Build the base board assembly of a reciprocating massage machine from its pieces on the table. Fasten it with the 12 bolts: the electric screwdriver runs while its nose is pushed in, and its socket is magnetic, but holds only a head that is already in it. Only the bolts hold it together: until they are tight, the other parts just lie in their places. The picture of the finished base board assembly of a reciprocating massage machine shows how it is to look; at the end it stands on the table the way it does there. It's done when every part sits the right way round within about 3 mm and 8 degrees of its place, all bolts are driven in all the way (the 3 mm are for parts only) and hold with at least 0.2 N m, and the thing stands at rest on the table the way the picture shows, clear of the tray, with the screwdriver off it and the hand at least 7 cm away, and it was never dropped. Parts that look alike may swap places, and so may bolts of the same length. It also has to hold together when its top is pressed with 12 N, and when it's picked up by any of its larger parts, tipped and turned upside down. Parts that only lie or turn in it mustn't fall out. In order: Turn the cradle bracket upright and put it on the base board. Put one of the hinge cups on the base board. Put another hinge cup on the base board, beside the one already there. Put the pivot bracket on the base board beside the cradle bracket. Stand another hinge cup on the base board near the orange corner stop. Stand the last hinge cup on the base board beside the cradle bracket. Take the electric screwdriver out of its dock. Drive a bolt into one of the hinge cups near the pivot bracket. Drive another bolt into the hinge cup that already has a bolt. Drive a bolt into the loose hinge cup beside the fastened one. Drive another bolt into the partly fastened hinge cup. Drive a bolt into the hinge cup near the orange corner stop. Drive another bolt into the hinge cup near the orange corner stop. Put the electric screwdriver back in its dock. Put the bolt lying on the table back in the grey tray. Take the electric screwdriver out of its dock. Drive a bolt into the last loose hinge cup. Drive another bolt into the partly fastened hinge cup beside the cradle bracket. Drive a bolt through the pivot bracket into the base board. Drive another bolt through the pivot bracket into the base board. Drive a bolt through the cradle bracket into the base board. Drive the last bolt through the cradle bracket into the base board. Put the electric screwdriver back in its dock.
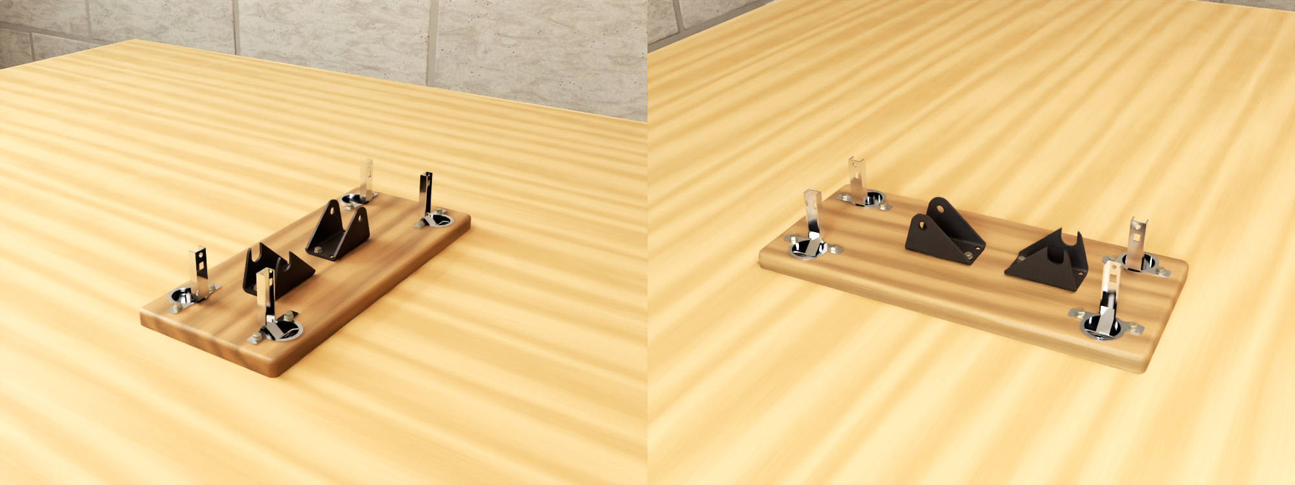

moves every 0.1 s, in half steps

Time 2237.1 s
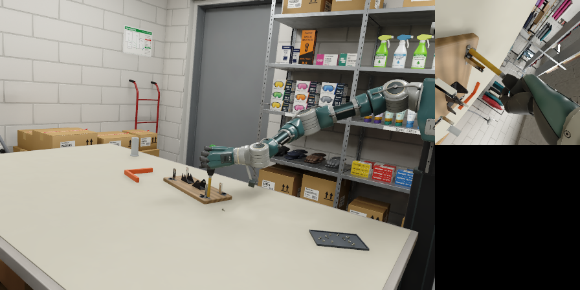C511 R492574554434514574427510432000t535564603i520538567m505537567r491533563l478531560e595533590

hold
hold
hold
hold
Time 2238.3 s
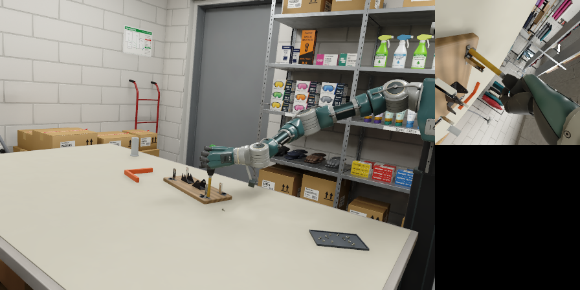C511 R492574554434513574427510432000t535564603i520538567m506536567r491533563l478531560e595533590

hold
hold
R506504499
R506502499
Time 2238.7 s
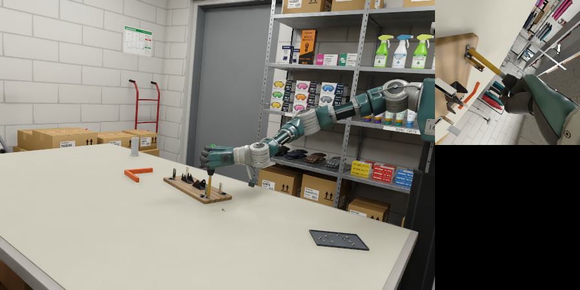C511 R492574554434513574427510433000t535564603i520538567m506536567r491533563l478531560e595533591

R504498500
R504492500
R506486499m499508493
R504484500
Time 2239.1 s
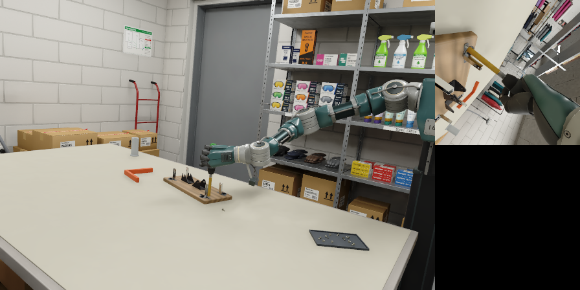C511 R492572554434512574427511432000t535564603i520538567m505536567r491533563l478531560e595532591

R503482501
R503488501
R504492500l501509488
hold
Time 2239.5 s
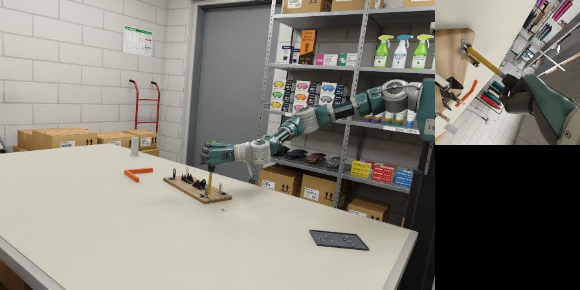C511 R492570554433511574427511432000t535564603i520538567m505536567r491533563l478532560e595531592

hold
R503496501
Rm500508493
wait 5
Rr498511492l500508488
hold
hold
hold
hold
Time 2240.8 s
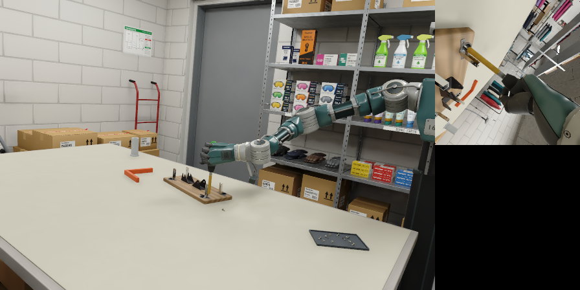C511 R492570554433511574427511432000t535564603i520538567m505536567r490533563l478532560e595531592

R504490500
R504480500r499511491
R504462500
R506446498501500502500
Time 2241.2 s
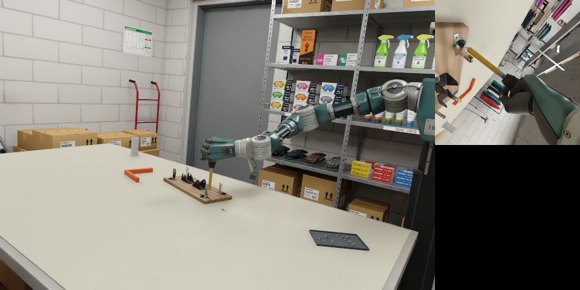C511 R492566554433511574427511432000t535564603i520538567m505536567r490533563l478532560e595530593

R509442496502500506500
R516446491507500510500
R523462482512500519500
R530482474515500526500
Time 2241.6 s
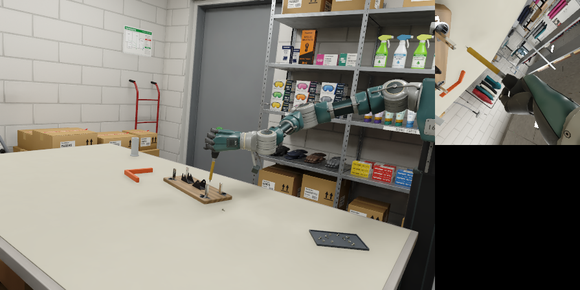C511 R495555552433501574426509433000t535564603i520538567m505536567r490533563l478532560e594527595

R527508476514500522500e501522478
R520528485510500513500l500508489
R510538493505500507500
R506544499
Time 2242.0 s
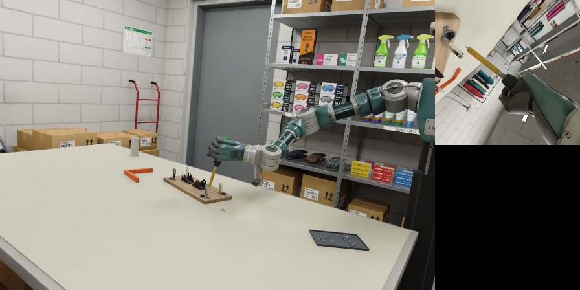C511 R499561548433487573426506433000t535564603i520538567m505536567r490533563l478532560e595532591

R504536500r499511491
R504524500
R504512500500500500500
hold
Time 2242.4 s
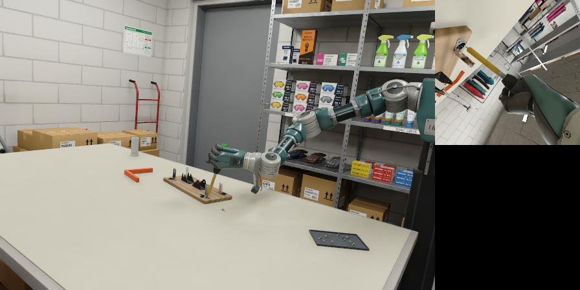C511 R499566548433487573426506433000t535564603i520538567m505536567r491533563l478531560e596536589

hold
hold
hold
R503496501498500501500
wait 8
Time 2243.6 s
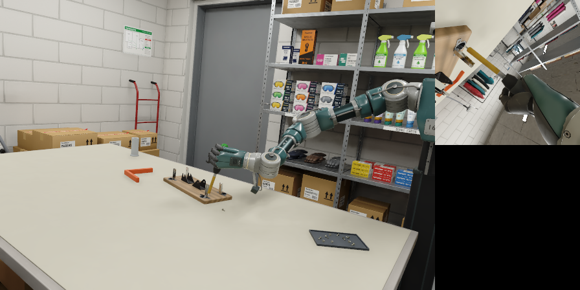C511 R499566548433487573426505433000t535564603i520538567m505536567r491533563l478531560e596536589

hold
hold
hold
hold
Rl501508488
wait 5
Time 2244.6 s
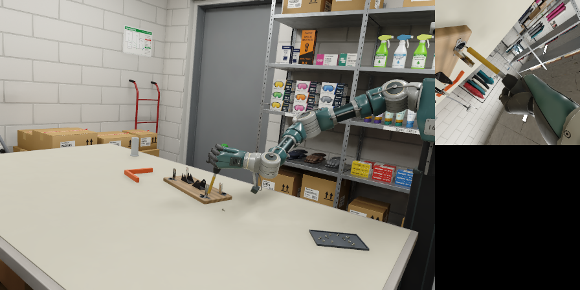C511 R499566548433487573426505433000t535564603i520538567m505536567r491533563l478532560e596536589

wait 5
Rr500510491
hold
hold
Rm500508493l500508489
hold
Rr499510491
hold
hold
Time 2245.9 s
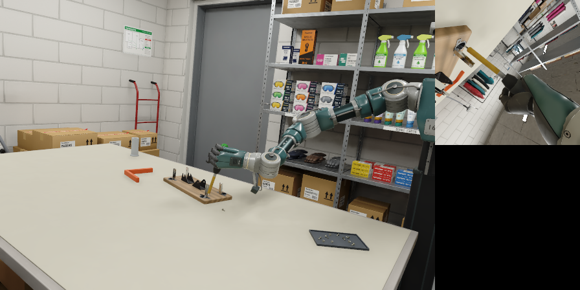C511 R499566548433487573426505433000t535564603i520538567m506536567r491533563l478531560e596536589

hold
Rr498511491
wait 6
Ri501509490
hold
hold
hold
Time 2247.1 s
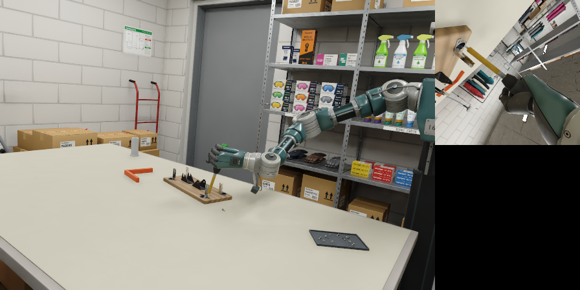C511 R499566548433487573426505433000t535564603i520538567m506536567r491533563l478531560e596536589

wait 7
Rr499511492
Ri500509489
hold
hold
hold
hold
hold
hold
Rr499510491
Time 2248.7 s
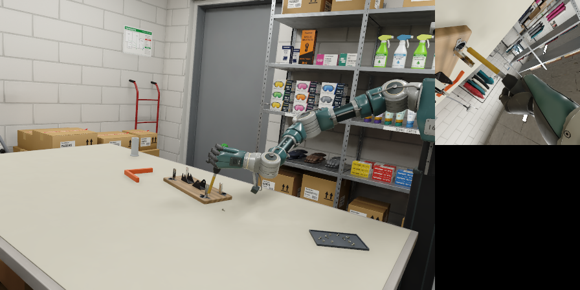C511 R499566548433487573426505433000t535564603i520538567m506536567r491533563l478532560e596536589

hold
Ri501509489
hold
hold
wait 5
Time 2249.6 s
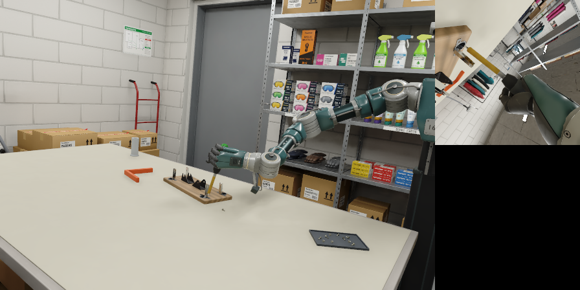C511 R499566548433487573426505433000t535564603i520538567m506536567r491533563l478532560e596536589

hold
hold
hold
hold
Ri501508489
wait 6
Rm499508494
hold
hold
hold
Rm500508493
hold
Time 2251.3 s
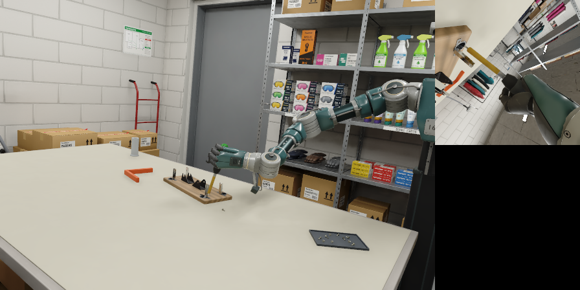C511 R499566548433487573426505433000t535564603i520538567m505537567r491533563l478532560e596536589

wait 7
Rl501509488
hold
hold
hold
hold
Ri500508488l500508488
R504498500
R504504500
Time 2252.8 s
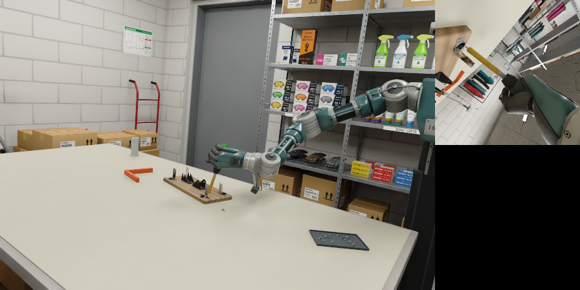C511 R499567548433487573426505433000t535564603i520538567m505537567r491533563l478532560e596536589

R506508499
R504506500501498502500
R504504500
R504502500498500501500m500508493
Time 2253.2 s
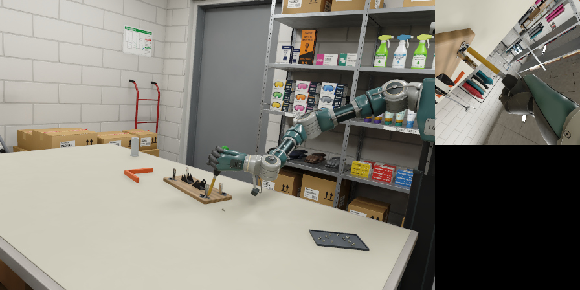C511 R499568548433486573426505433000t535564603i520538567m505536567r491533563l478532560e596537588

R504500500
R504498500
R504498500499500498500
Ri501509489
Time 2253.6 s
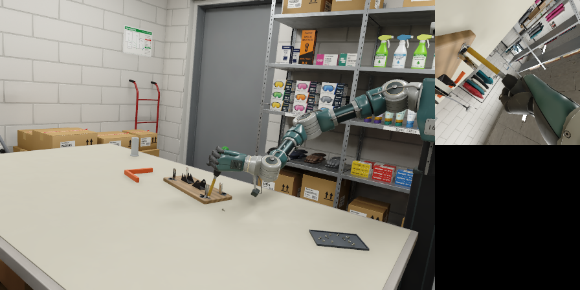C511 R500569548433486573426504433000t535564603i520538567m505536567r491533563l478531560e596537588

R501500502498500496500
R499500503496500495500
R497500503496500495500
R496498502498500494500
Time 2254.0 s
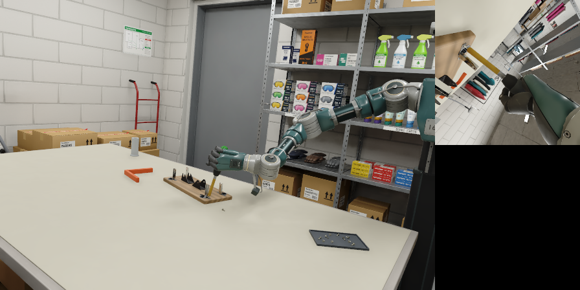C511 R499569549433489573426505433000t535564603i520538567m505536567r491533563l478531560e596536589

R496498502498500494500
R499500503497500497500
R499500503497500497500
R497500503496500495500
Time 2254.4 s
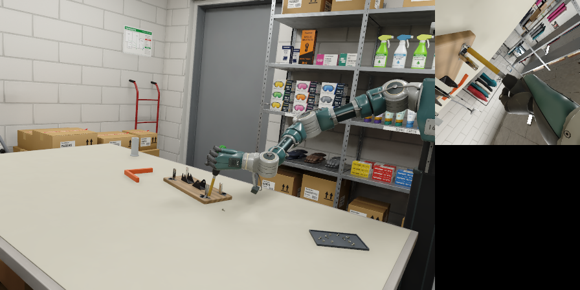C511 R498569549433492573426506433000t535564603i520538567m505536567r491533563l478531560e596536589

R497500503
R499500503497500497500
R497500503497500497500
R497498503498500496500
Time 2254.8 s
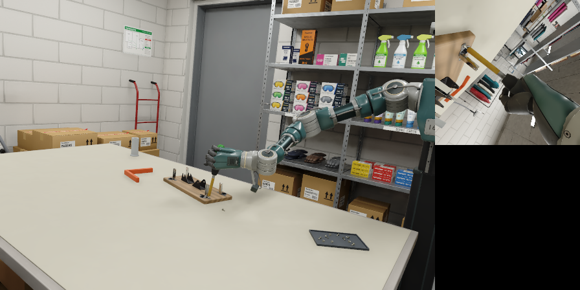C511 R497570550432496574426507433000t535564603i520538567m505536567r491533563l478531560e596535589

R497500503498500496500l500508489
R497500503497500497500
R498500505497500497500
R498498505497500497500
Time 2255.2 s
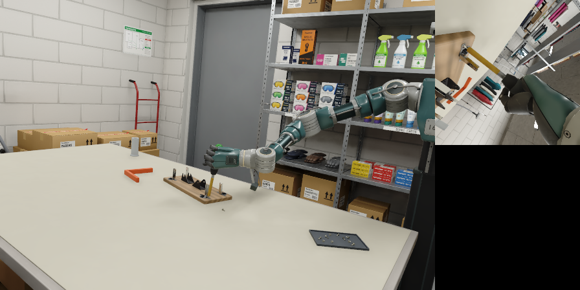C511 R495570551432500573427508432000t535564603i520538567m505536567r491533563l478531560e596534590

R497500503498500496500
R497500503498500496500
R499500503498500496500
R499498503498500496500
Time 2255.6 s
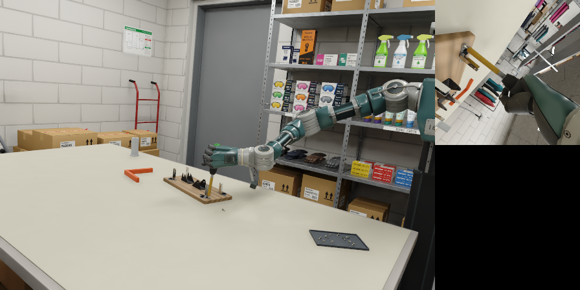C511 R494570551432504573427510432000t535564603i520538567m505536567r491533563l478531560e595534590

R497500503497500497500
R498500505497500497500
R500500504498500496500
R497500503498500496500
